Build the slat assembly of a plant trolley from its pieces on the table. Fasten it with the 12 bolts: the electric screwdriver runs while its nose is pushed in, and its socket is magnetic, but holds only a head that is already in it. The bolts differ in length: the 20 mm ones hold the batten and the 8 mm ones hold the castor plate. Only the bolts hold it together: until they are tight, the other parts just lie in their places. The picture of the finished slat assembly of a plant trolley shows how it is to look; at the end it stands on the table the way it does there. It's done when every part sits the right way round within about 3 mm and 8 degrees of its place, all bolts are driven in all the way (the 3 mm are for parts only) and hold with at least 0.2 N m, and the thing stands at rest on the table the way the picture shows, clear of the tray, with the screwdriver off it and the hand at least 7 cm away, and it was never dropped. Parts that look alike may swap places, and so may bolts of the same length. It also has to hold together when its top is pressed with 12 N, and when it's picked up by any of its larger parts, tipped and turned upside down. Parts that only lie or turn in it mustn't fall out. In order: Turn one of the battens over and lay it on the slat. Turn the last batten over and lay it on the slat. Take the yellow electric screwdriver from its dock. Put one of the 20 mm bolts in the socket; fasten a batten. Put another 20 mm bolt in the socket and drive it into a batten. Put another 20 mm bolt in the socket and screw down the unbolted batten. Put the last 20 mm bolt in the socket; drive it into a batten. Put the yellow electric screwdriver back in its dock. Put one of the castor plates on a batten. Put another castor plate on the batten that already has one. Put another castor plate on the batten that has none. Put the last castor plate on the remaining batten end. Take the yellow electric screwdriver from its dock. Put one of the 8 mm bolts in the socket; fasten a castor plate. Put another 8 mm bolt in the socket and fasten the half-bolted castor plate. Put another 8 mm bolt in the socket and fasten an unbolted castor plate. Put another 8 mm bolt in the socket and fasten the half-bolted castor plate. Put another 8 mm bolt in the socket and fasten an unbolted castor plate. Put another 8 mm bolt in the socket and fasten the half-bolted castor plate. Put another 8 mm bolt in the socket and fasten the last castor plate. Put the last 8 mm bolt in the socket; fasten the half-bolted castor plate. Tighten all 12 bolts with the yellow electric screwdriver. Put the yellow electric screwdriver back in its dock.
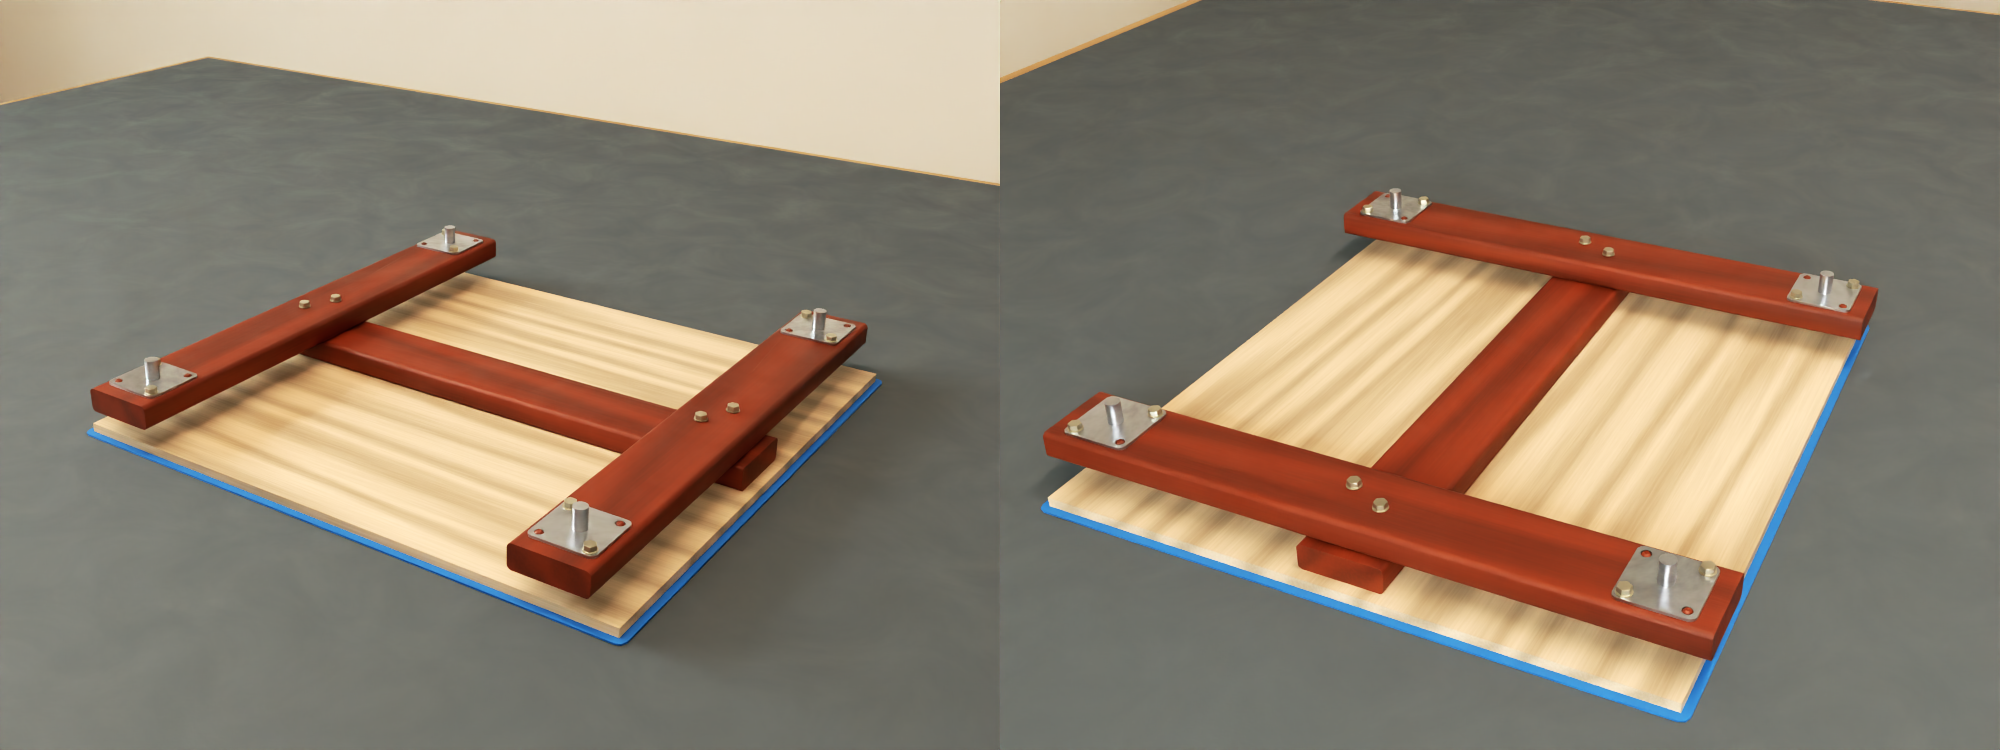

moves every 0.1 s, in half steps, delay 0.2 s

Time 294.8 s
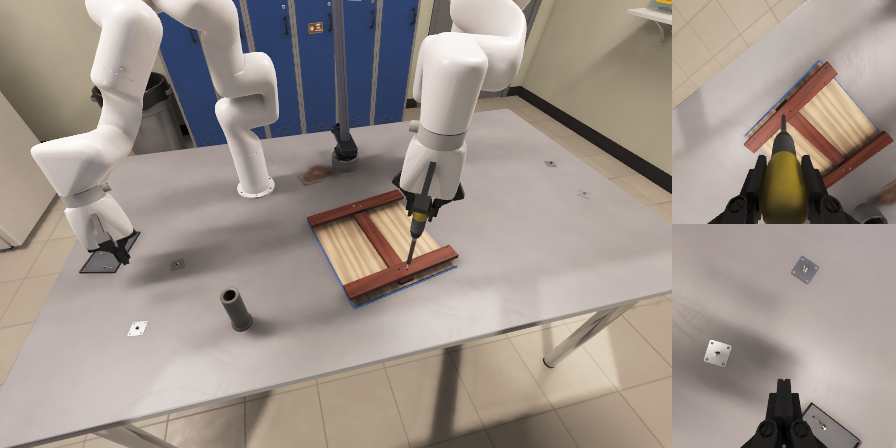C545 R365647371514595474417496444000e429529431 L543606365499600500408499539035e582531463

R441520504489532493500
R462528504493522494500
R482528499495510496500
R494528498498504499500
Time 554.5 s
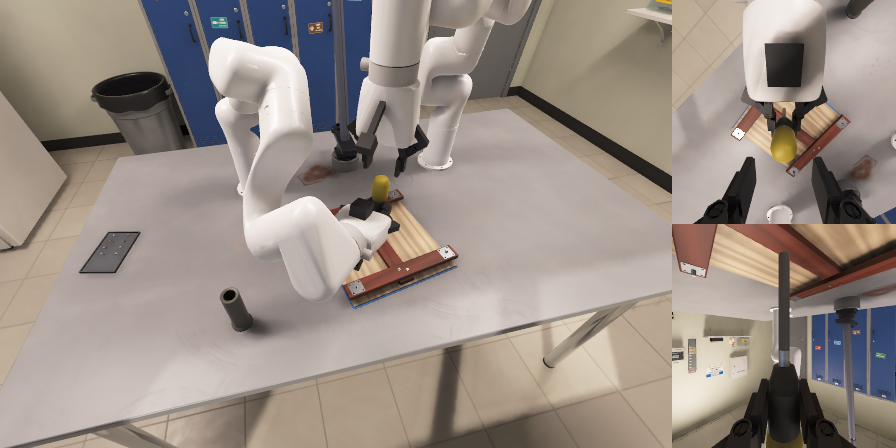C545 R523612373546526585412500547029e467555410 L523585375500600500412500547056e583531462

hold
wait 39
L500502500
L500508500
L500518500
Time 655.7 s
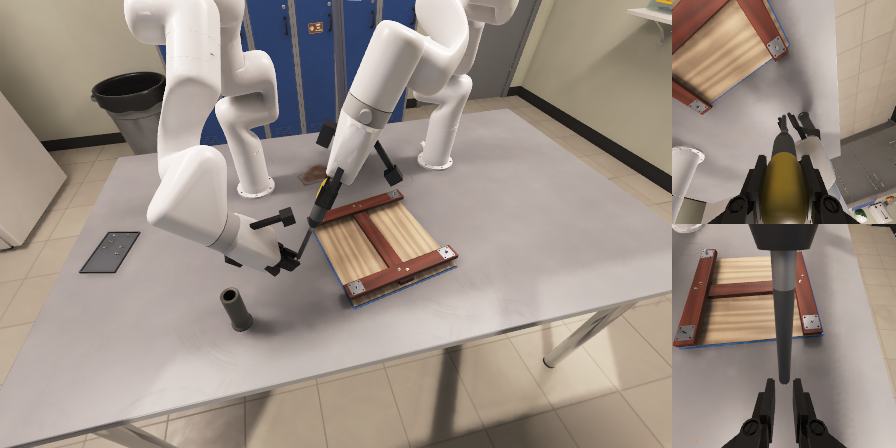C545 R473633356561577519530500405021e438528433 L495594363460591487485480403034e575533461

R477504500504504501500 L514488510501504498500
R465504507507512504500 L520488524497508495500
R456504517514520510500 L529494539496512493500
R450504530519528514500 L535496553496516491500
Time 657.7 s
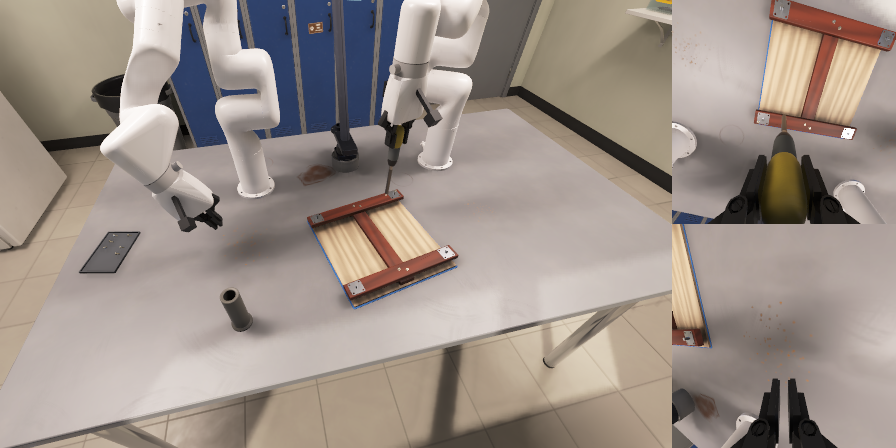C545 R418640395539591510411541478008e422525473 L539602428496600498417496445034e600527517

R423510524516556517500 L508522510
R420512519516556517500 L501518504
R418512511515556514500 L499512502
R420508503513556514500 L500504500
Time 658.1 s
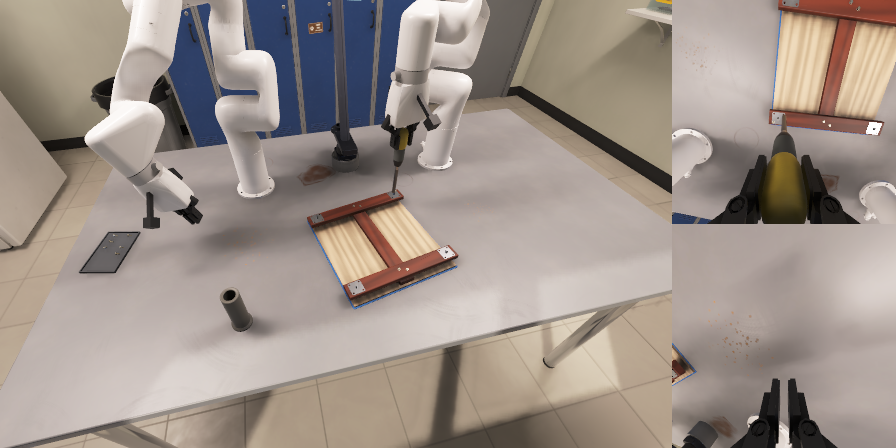C545 R401642401533594508407530522008e425524474 L543607433500600500413500451034e602528520

R418506496512558516500 L500504500
R419506492512556516500
R417508492511556513500
R417506492509556513500
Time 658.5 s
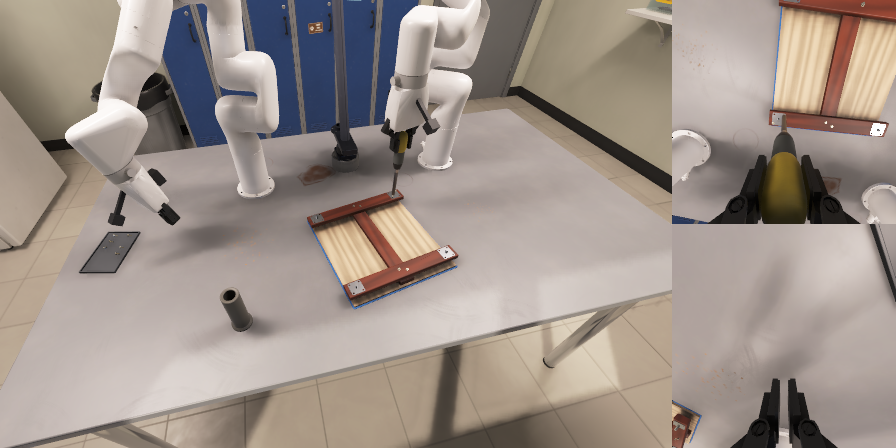C545 R383645403525597505424517562008e424523466 L543609433500600500413500451034e602528520

R415506491507558512500
R419506492505556512500
R423508493505552512500
R438512493504542509500
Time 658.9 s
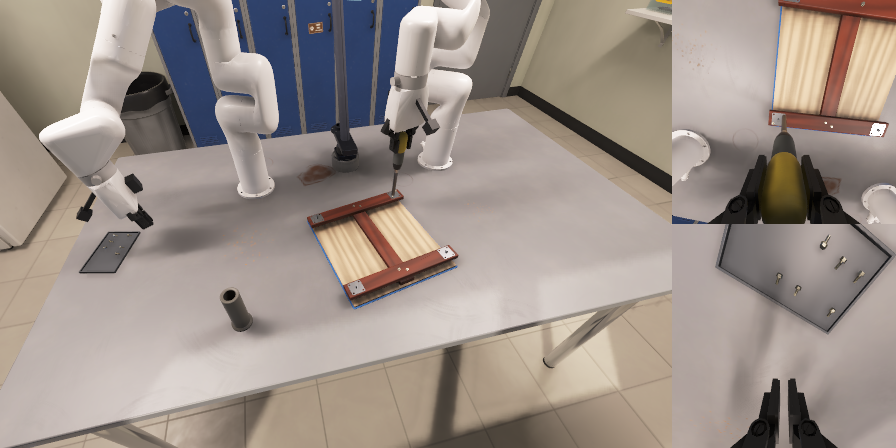C545 R365646401518598503456506590008e421524454 L543609433500600500413500451034e602528520

R450518494502536507500
R468520495501524504500
R482518497501512504500
R492516500
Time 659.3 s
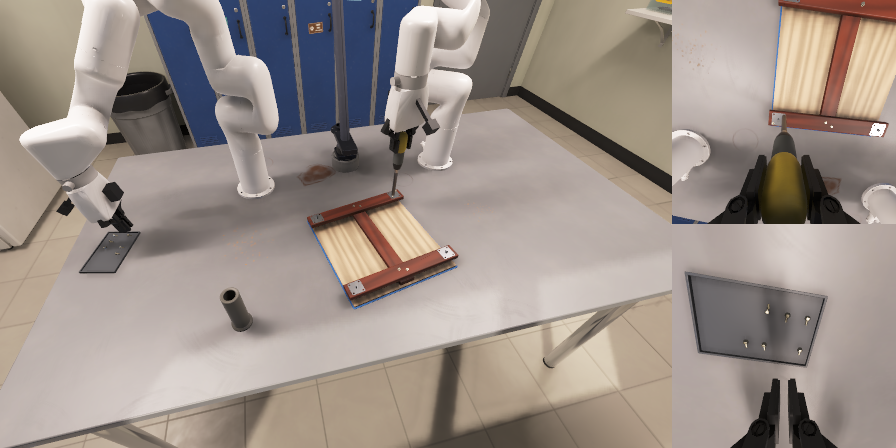C545 R351649399512599501489501599008e417526443 L543609433500600500413500451034e602528520

R496510499
hold
R501502498
hold
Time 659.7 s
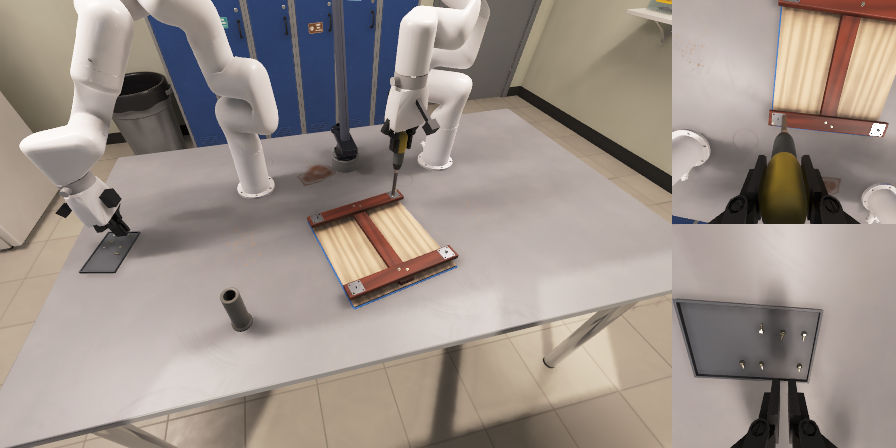C545 R348652399511599501494500600008e415527439 L543609433500600500413500451034e602528520

hold
hold
hold
hold
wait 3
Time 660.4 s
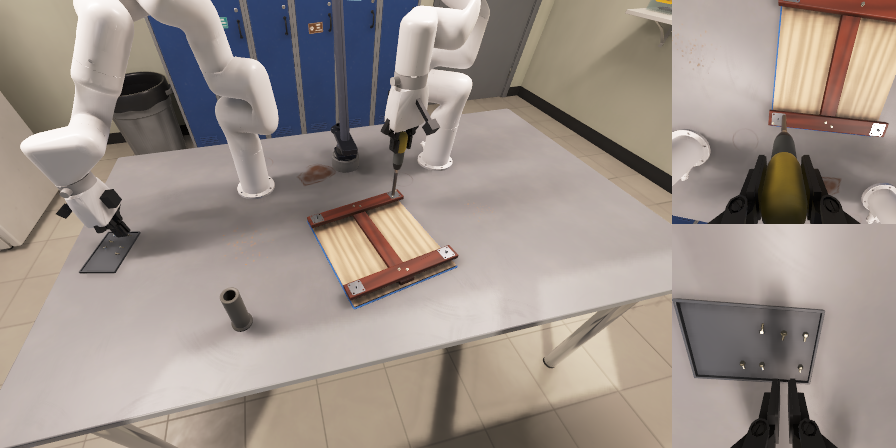C545 R348652399511599501494500600008e415527439 L543609433500600500413500451034e602528520

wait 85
R498500499
R492504500
R484510500
R473516499 L499500502
R469518500 L501502502
R471518500 L499504502
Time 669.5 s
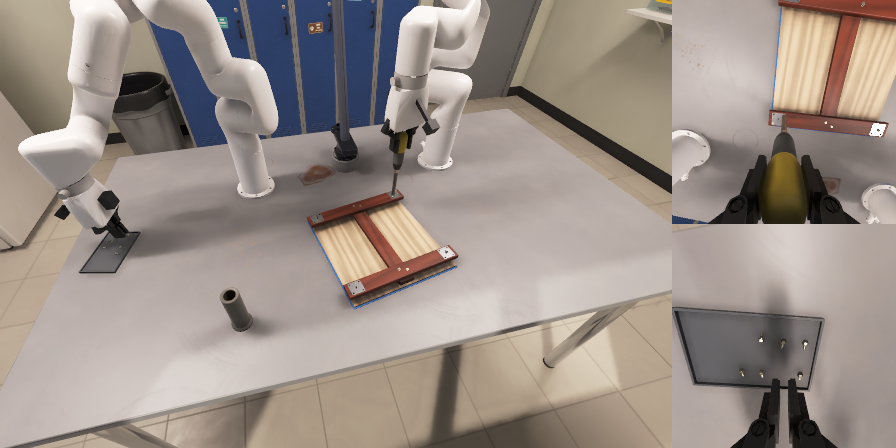C545 R345654399511599501494500600008e414528437 L543609433500600500413500451034e602528520

R477516500 L500504500
R486514498 L500504500
R494510498 L500504500
R499508496
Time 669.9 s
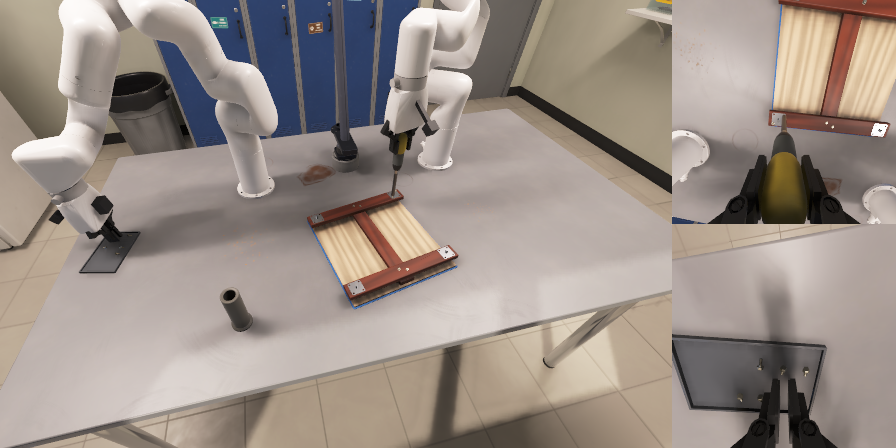C545 R340658399511599501494500600008e410532431 L543610434500600500413500451034e602528520

R500508500
R502508501
hold
R500504500500500500495
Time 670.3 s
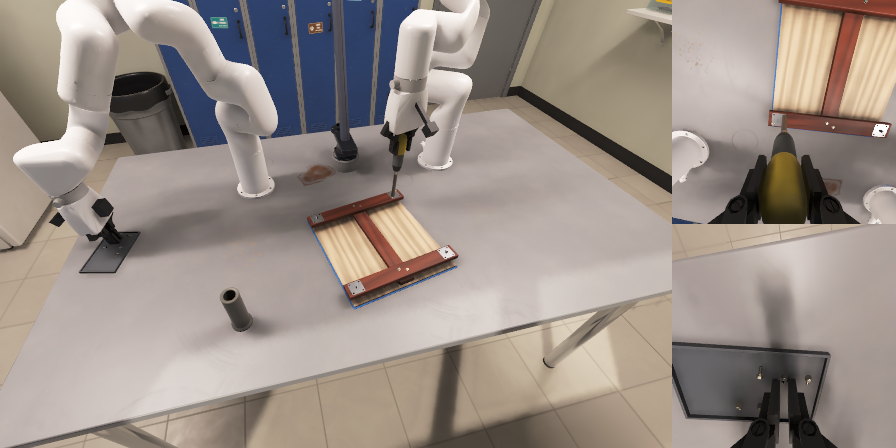C545 R339659398511599501494500600008e409533429 L543611434500600500413500451034e602528520

hold
hold
hold
hold
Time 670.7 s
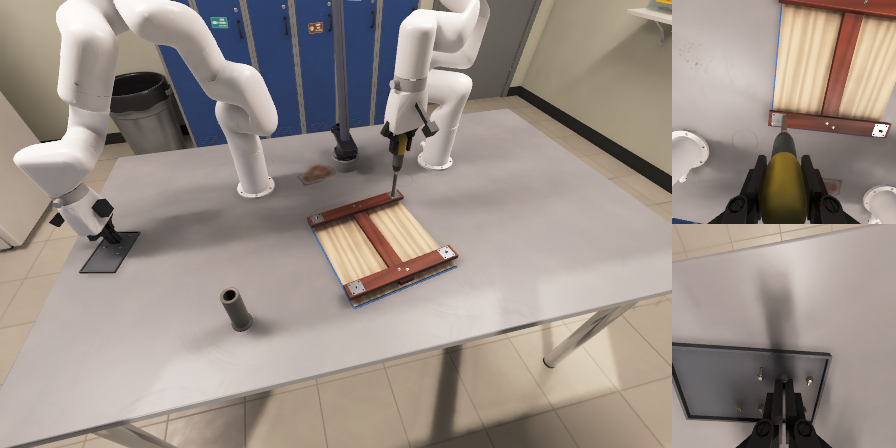C545 R339659398510599500494500600003e409533429 L543611434500600500413500451034e602528520

hold
hold
hold
hold
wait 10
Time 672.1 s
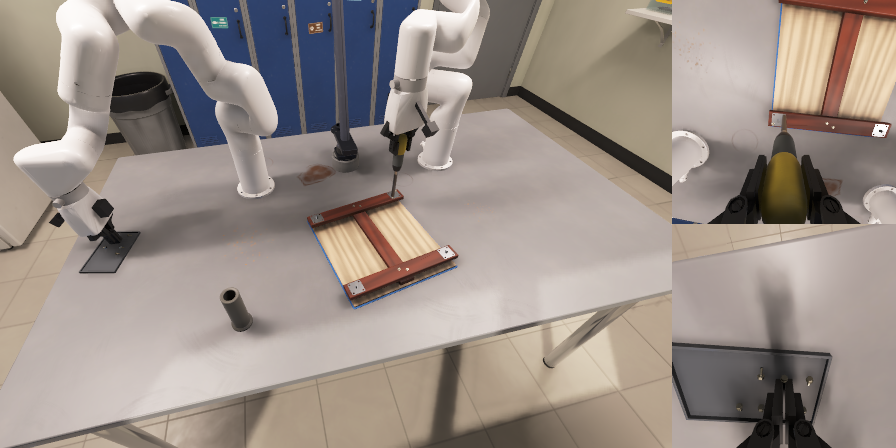C545 R339659398510599500494500600002e409533429 L543611434500600500413500451034e602528520

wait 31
R502502501
R502500501 L500500500
R502494501 L500502500
R501484502
R500474500 L500502500
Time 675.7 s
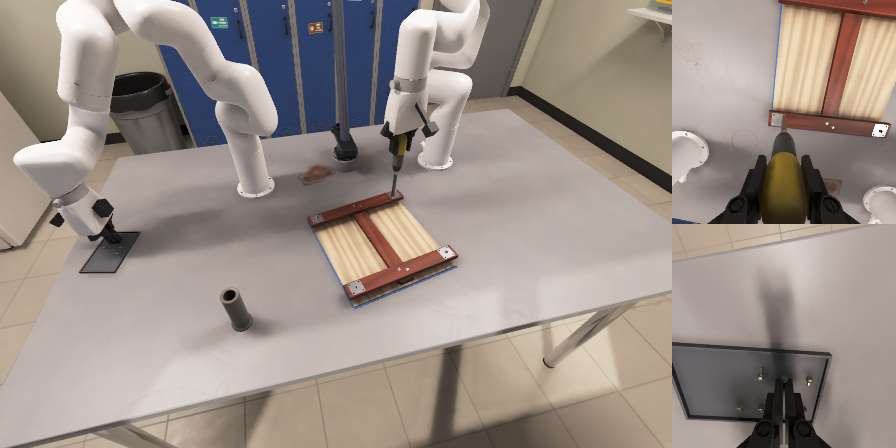C545 R339659398511599501494500600002e409533429 L543611434500600500413500451034e602528520

R507466498499494498500 L499500502
R518462495499486496500
R531460492499476496500 L498500499
R547468488498464493500 L499500498
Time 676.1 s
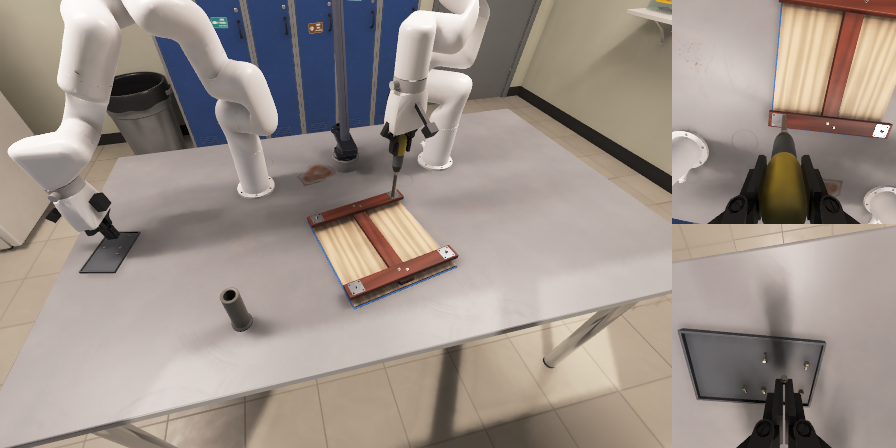C545 R341653398511599500491501600002e411531433 L543611434500600500413500451034e602528520

R562480484497452489500 L501500496
R571488482495446486500 L502500499
R576490479494442486500 L504500499
R574490481491442487500
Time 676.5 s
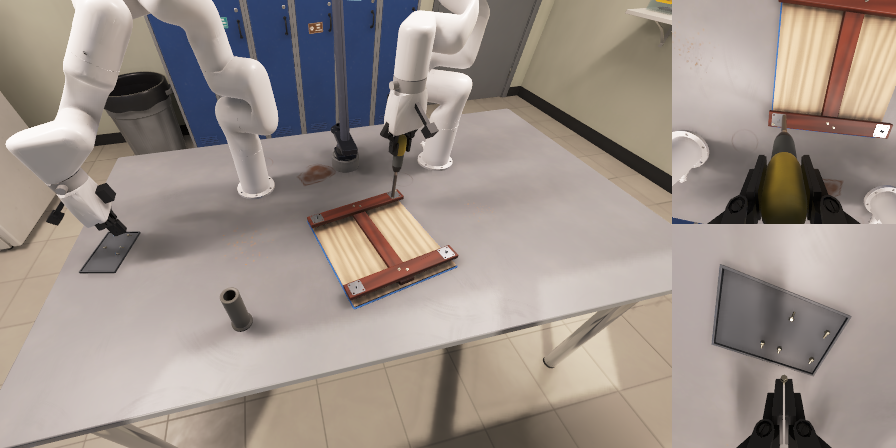C545 R352648395517598502461505592002e415527440 L543611433500600501413500451034e602528519

R581490479490440485500 L501500502
R578490482490442485500 L499502502
R580490481488440484500
R578492480488442484500 L498504499
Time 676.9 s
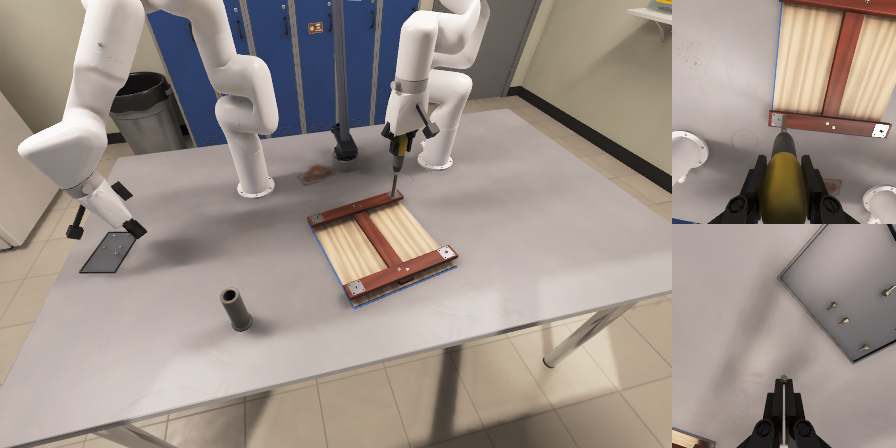C545 R369645391525597505427516566002e419525445 L543611434499600500413499451034e602528520

R576492479486444484500 L500508500
R576492479484444483500 L499512502
R578492480484442483500 L501514502
R580490481482442483500 L501514502
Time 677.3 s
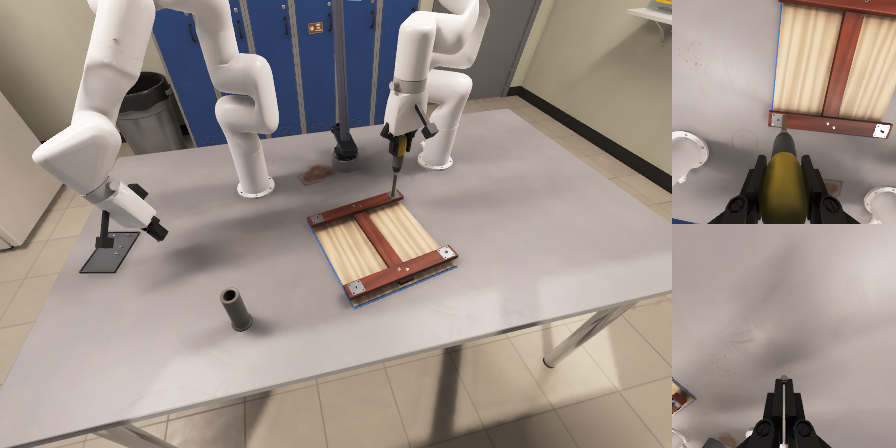C545 R386643387533594508408530526002e422524449 L543612434500600500413500451034e602528519

R578490482480444482500 L504512501
R578492482481444480500
R576492481479446480500
R578490480477446479500
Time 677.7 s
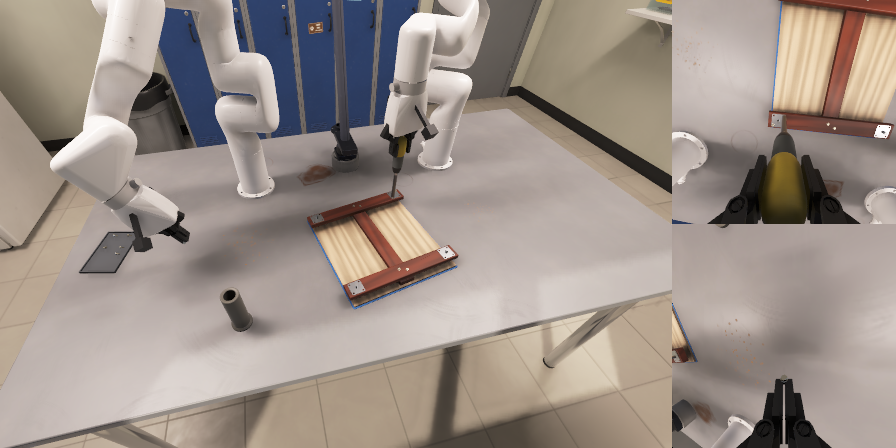C545 R404641383541591512411542481002e424524450 L543612434499600501413500451034e602528519

R578488482476448481500
R582490481474448480500 L501510502
R580492481474448480500
R579494482473448478500
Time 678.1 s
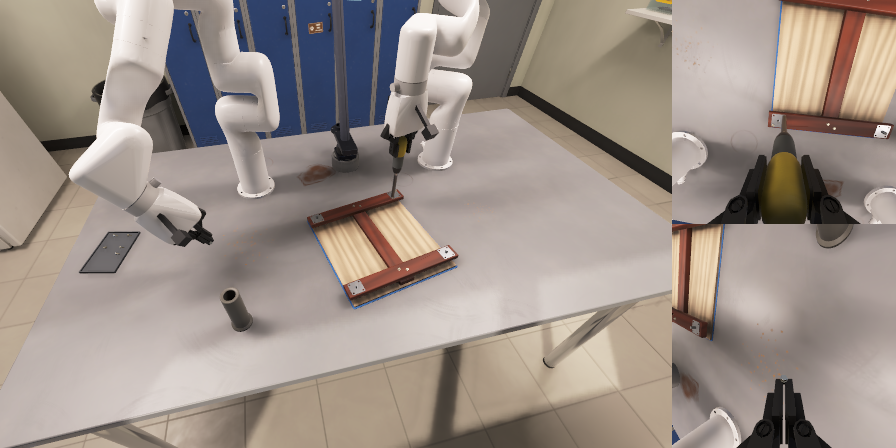C545 R420639379548586514434547441002e425524450 L543613434499600501413500451034e602528519

R578490480471448477500 L501510502
R574492481470452479500 L501512502
R578492482470452479500
R579492482469452477500
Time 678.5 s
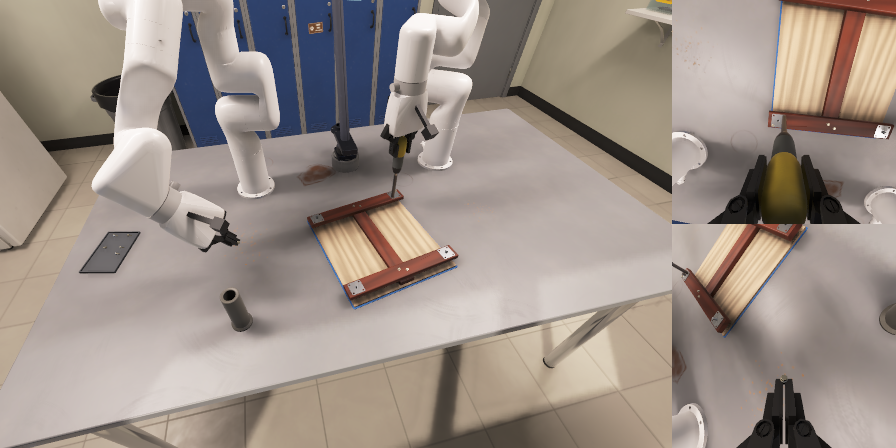C545 R438637375555582517470539413002e427524447 L543613434499600500413500451034e602528520

R578490482467454476500
R575490483468456479500 L501512502
R568490486472464482500
R562492492479472486500
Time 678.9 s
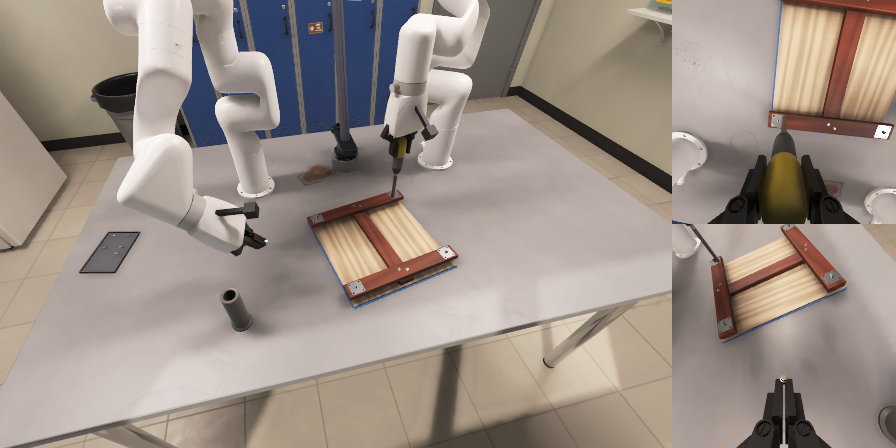C545 R455635371562576520509518402002e429525444 L543613434499600500413500451034e602528519

R552494498484482489500
R541496501489488493500
R524498504
R517498505
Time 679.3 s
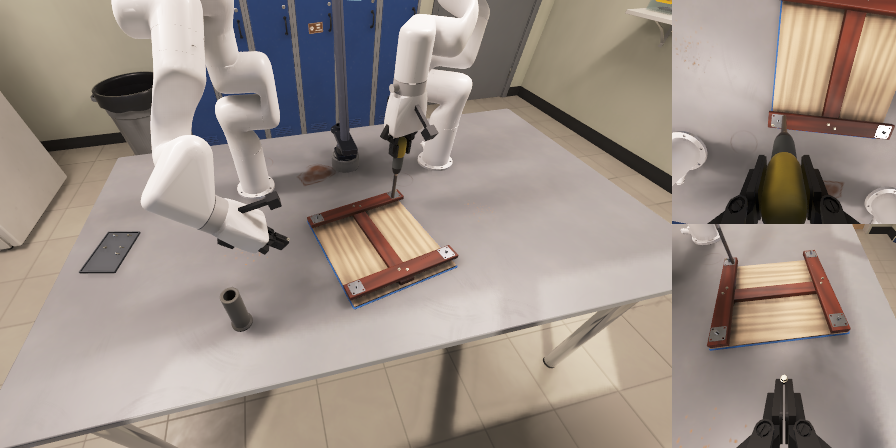C545 R467634370565573521529502404002e431525442 L543613434500600500413500451034e602528519

R510498503
hold
hold
hold
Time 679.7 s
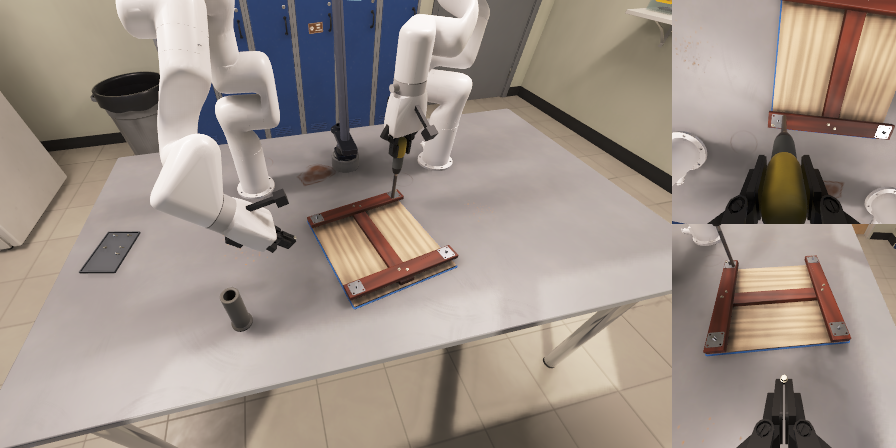C545 R470633371565573521530500405002e431525443 L543613434499600500413500451034e602528519

hold
hold
hold
hold
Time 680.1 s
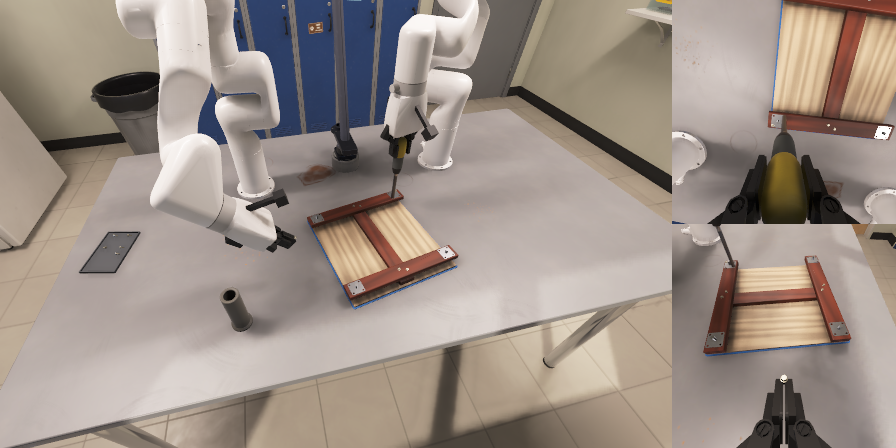C545 R470633371565573521530500405002e431525443 L543613434499600500413500451034e602528520

hold
hold
hold
hold
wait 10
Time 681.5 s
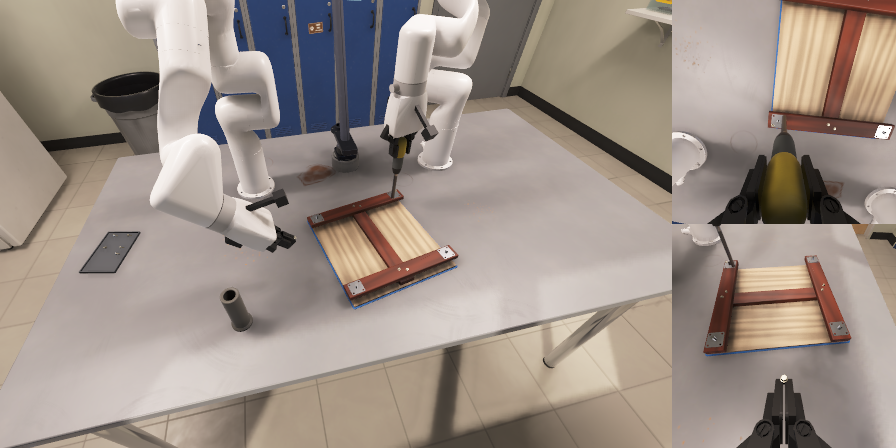C545 R470633371565573521530500405002e431525443 L543613434499600500413500451034e602528520

hold
hold
hold
hold
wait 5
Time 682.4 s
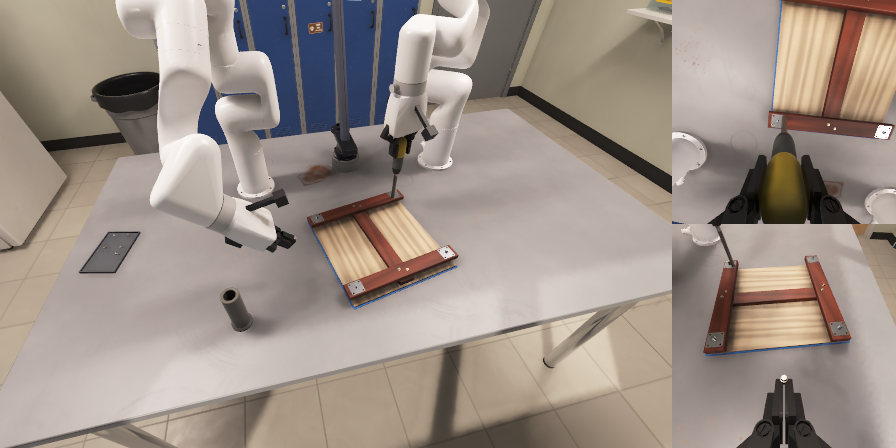C545 R470633371565573521530500405002e431525443 L543613434499600500413500451034e602528520

hold
hold
hold
hold
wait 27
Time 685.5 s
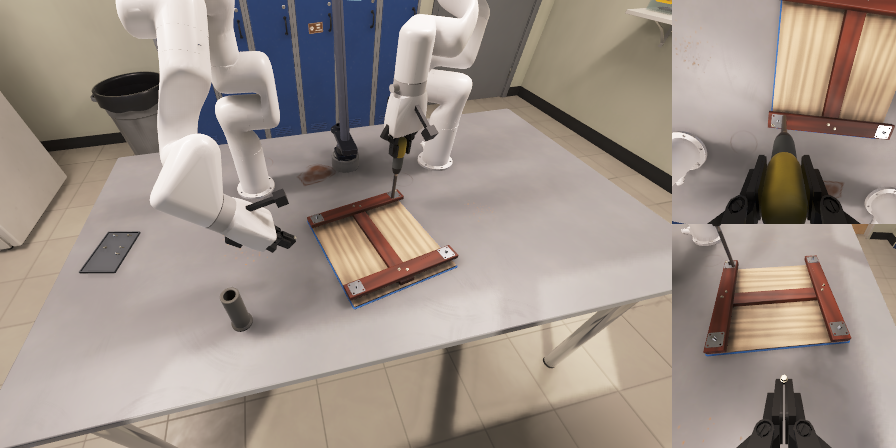C545 R470633371565573521530500405002e431525443 L543613434499600500413500451034e602528520

hold
hold
hold
hold
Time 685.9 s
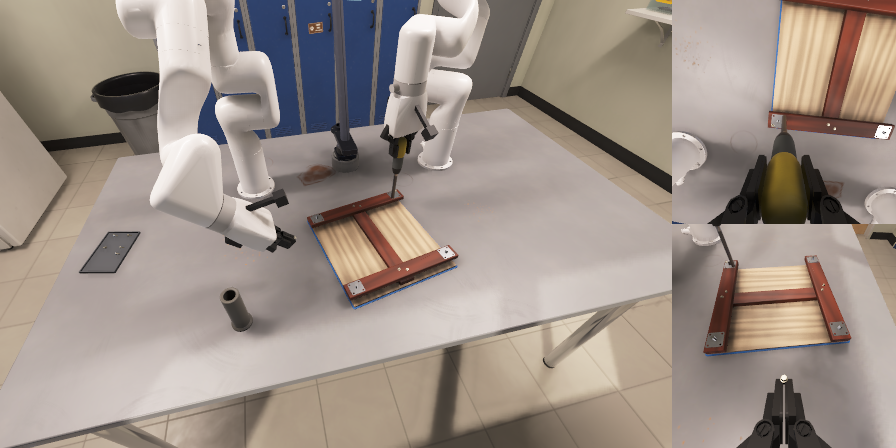C545 R470633371565573521530500405002e431525443 L543613434499600500413500451034e602528520

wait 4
L501508502
L501506502
L502502501
L502498501
L502490501
L500480500
L497462497
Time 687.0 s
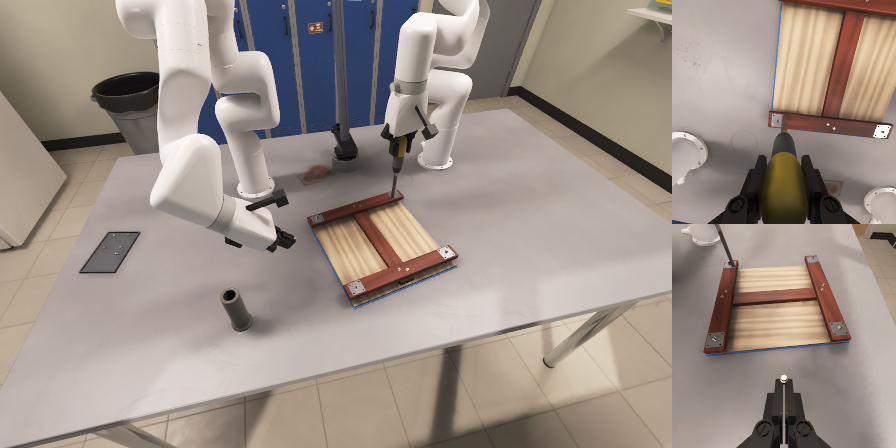C545 R470633371565573521530500405002e431525443 L543612434499600500413499451034e602528520

L494450492500502500500
L486452484499504504500
L475456470498506506500
L461462454497508510500
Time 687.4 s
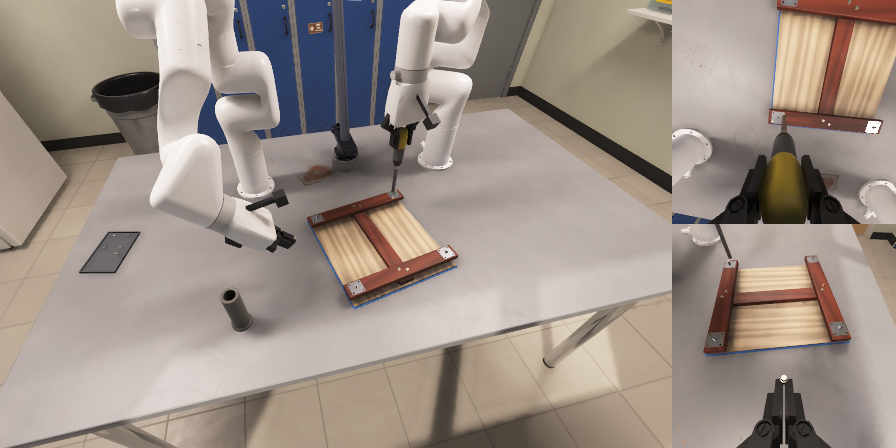C545 R470633371565573521530500405002e431525443 L542605433499600500412499452034e602529521

L451466443494510513500
L440470432494514515500
L435476428494516515500
L435478426491516516500
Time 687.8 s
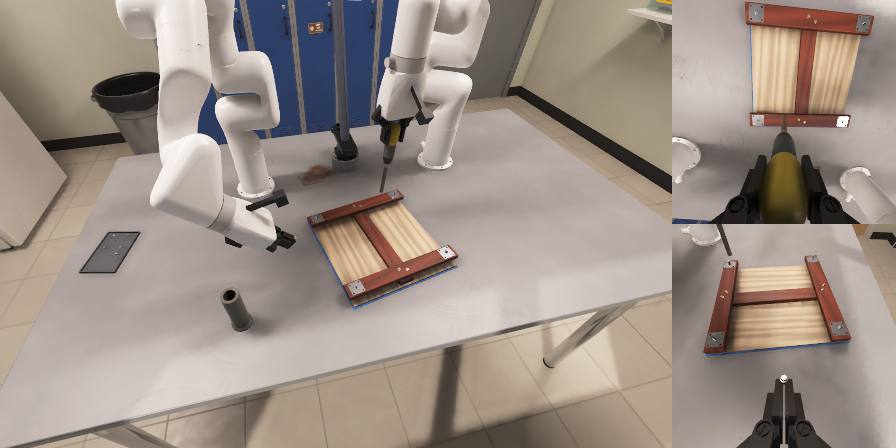C545 R470633371565573521530500405002e431525443 L533597422491600497409491459034e599526513

L434476424491514518500
L434474424491514516500
L437476429491514516500
L435474428489514518500
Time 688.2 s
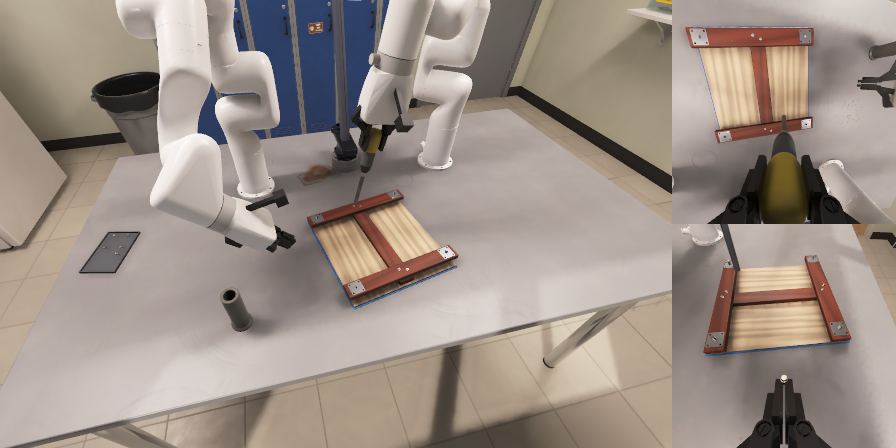C545 R470633371565573521530500405002e431525443 L519592406479598494407478470034e592523499

L436474424489514516500
L438478425489514516500
L444484433490512514500
L451496443491510512500
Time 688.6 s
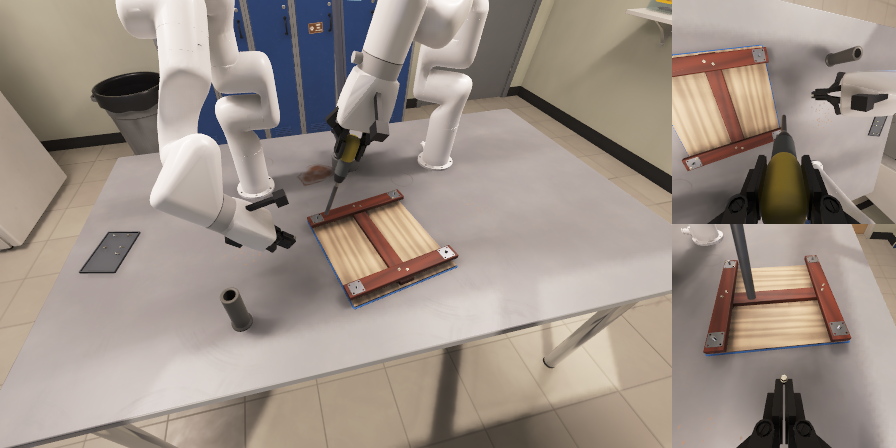C545 R470633371565573521530500405002e431525443 L505587390468594491407466482034e585524485

L461504460493508509500
L471514476
L480520488497502503500
L487522496
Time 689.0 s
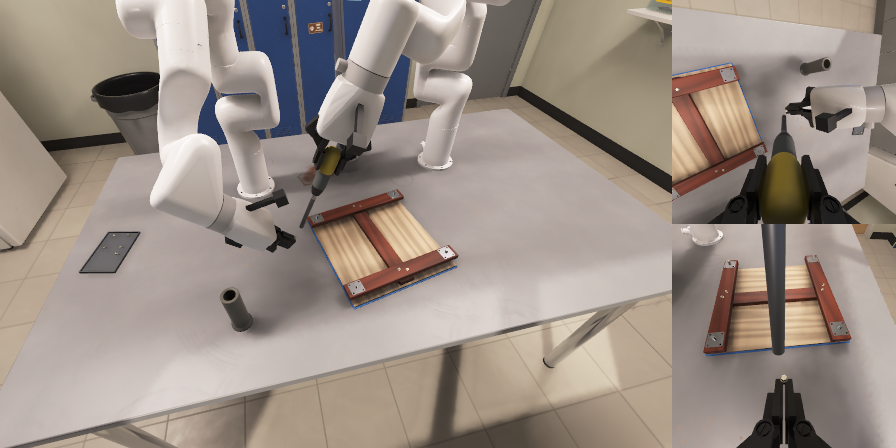C545 R470633371565573521530500405002e431525443 L495587379460591489409459491034e579527474

L492520498
L496514499
L498508499
L499502498
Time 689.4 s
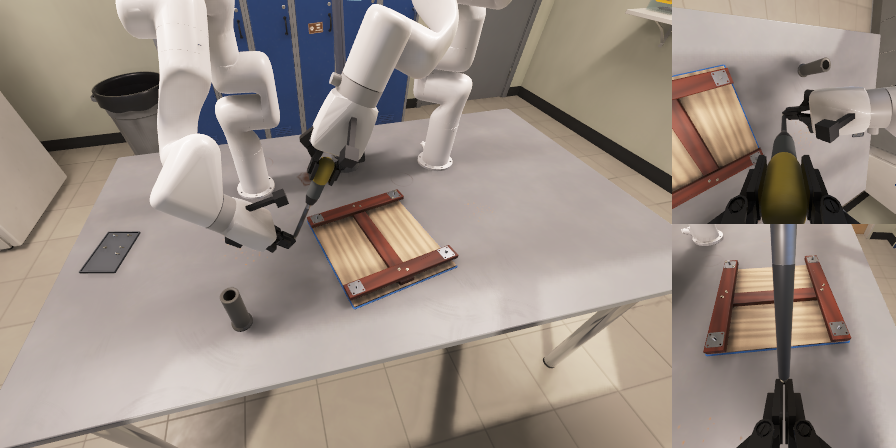C545 R470633371565573521530500405002e431525443 L493592377459591488410458492034e578528471

hold
L500502500
hold
hold
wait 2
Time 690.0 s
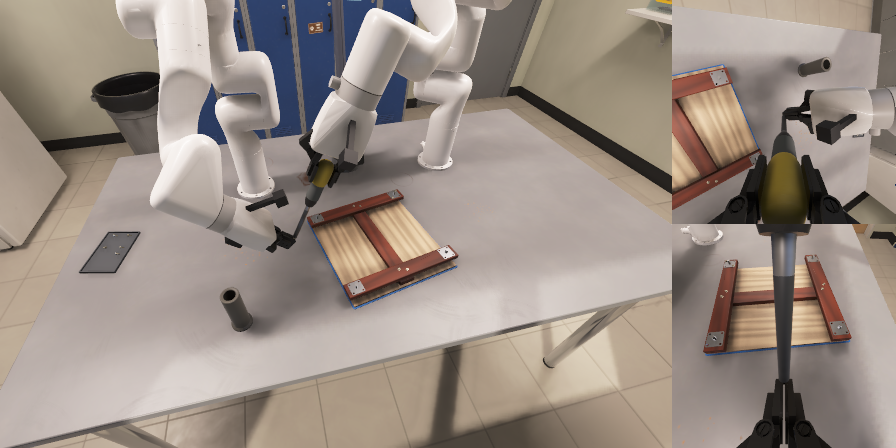C545 R470634371565573521530501405002e431525443 L492593377459591488410458492034e577528471

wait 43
L500500500
hold
L500500500500498500500
L500500500506488502500
L500500500512476503500
L498500499519458505500
L498500499525444507500
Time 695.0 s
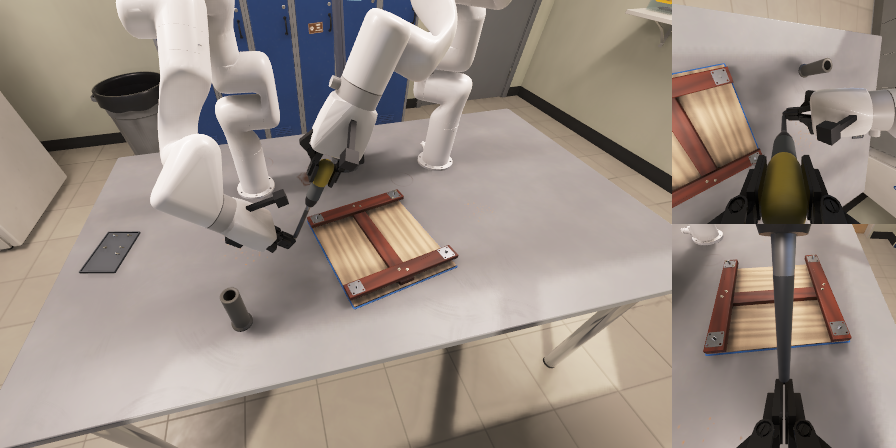C545 R470634371565573521530500405002e431525443 L493593377459591488410458488034e578528471

L500500500526436509500
L502500501528436510500
L500498500529436508500
L498496499529436508500
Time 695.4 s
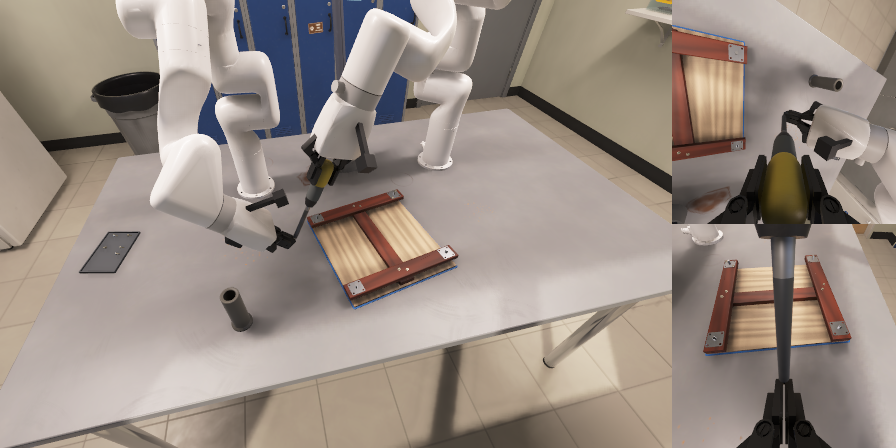C545 R470633371565573521530500405002e431525443 L492593377459590488425459448034e577528472

L500498500528438510500
L501498498526440509500
L500498500521452506500
L498498499513470504500
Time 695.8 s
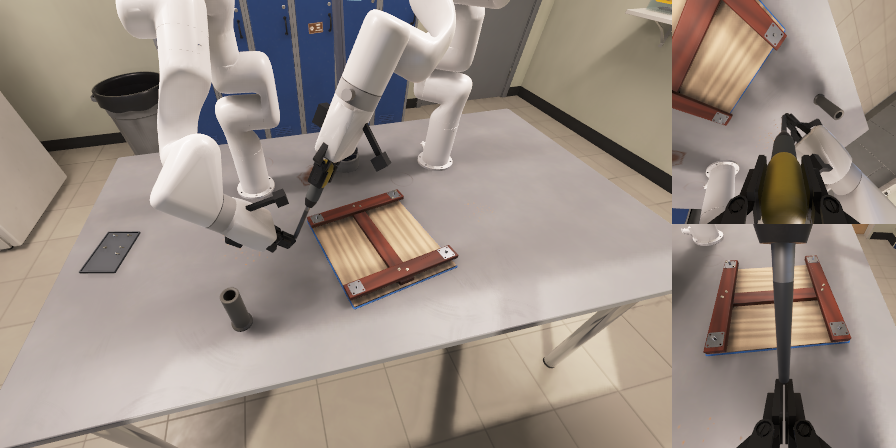C545 R470633371565573521530500405002e431525443 L492593377459590487462471412034e577528472

hold
L500498500500500500500
hold
hold
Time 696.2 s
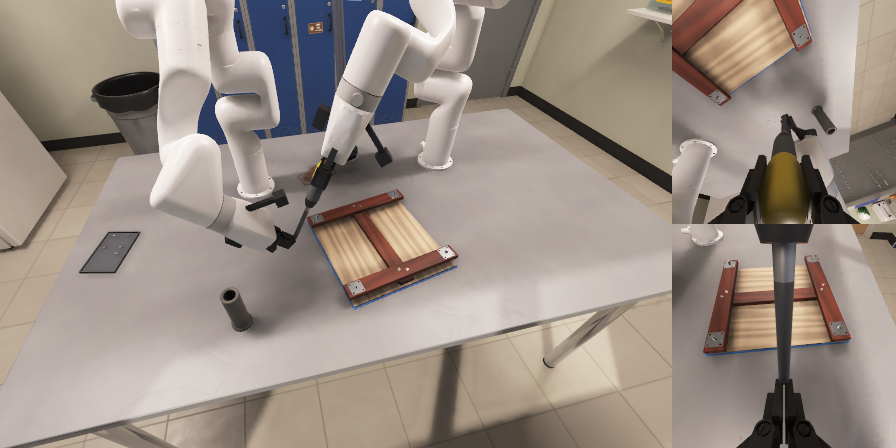C545 R470634371565573521530500405002e431525443 L492593377459590488486480403034e577528472

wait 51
R500500500500500500514
hold
hold
R498500499 L502498501
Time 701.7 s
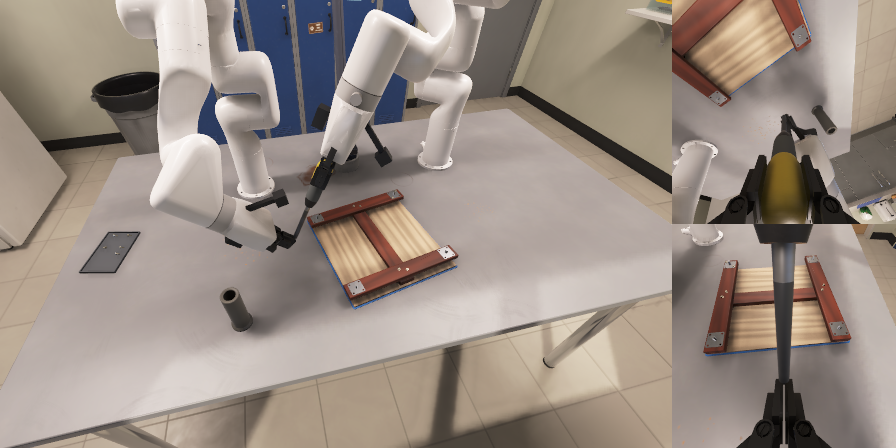C545 R470633371565573521530500405002e431525443 L492593377460591487485480403034e577528472

R494502498500500500496 L502496501
R487502496 L503492505
R478504496 L504490509499502498500
R463504498499502504500 L502492521498508493500
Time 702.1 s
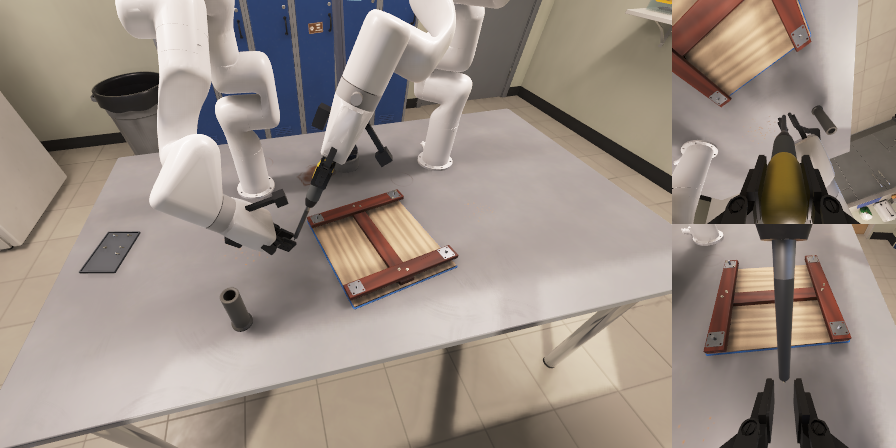C545 R470634371565573521530500405020e431525443 L492593377460591487485480403034e577528472

R448506500500502508500 L498498537499512487500
R429506503501502513500 L493504556501516482500
R414508512502502515500 L489512572500522477500
R403508515499504518500 L487522586502526471500
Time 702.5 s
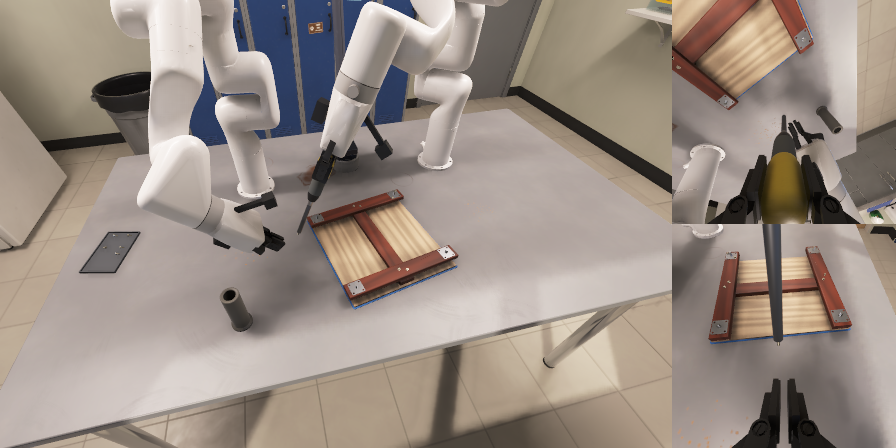C545 R462635370563575520529501404007e430525443 L493592382464593489479480404034e578527474

R400510516499504520500 L485524593502528469500
R402510517500504521500 L484524589504528470500
R404512517500506521500 L486528579505526474500
R402510519500506523500 L488534565504522478500
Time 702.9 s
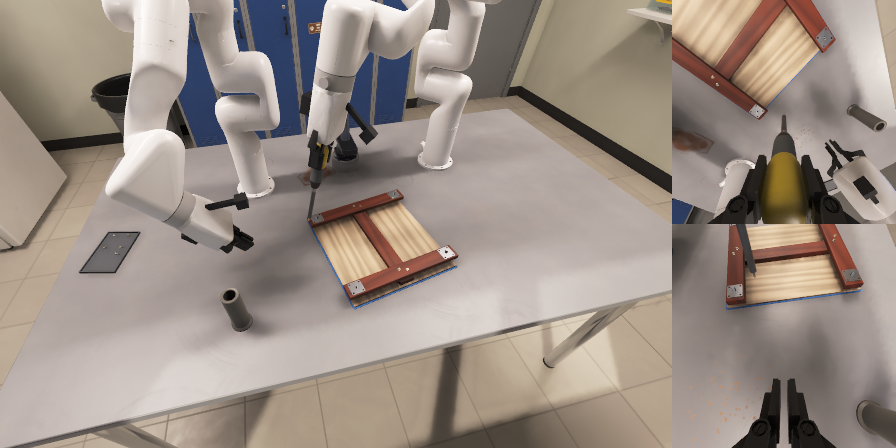C545 R442637373554582518526504404007e428524446 L490596399481598494458487410034e577526478

R403508519500504523500 L490532551504516485500
R398508517498504522500 L493532533503510490500
R402508519498504522500 L496528515501504496500
R400510518498506522500 L498522506502502499500
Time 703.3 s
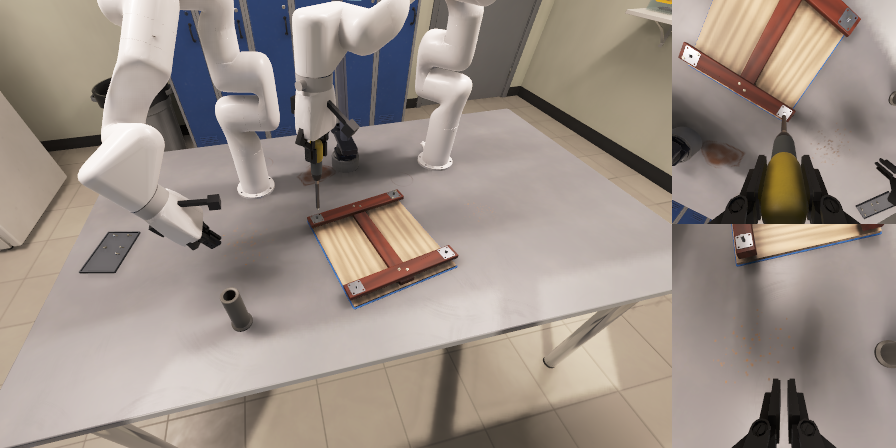C545 R420639377541590516521508403007e426524450 L487603414497600499443498418034e574527478

R401510514498506522500 L499516502
R401510514498506522500 L500508500500500500500
R401506514498506522500 L500504500
R396506515496506522500
